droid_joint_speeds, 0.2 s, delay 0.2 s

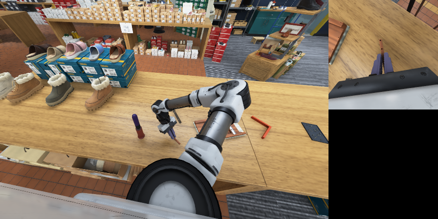R joints 34 101 -123 115 -80 87 20, 570 5 51, -33 -46 -82, -81 58 0, 7. Torso joints 670. Base. Head 9 50. Camera 246 12 697, 64 10 -77, 16 -99 0

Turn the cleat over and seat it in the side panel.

[0.67, 0.03, 0.40, 0.09, -0.22, -0.68, -0.43, 1.00, 0.000, 0.000, 0.000, 0.00, 0.00, 0.00]
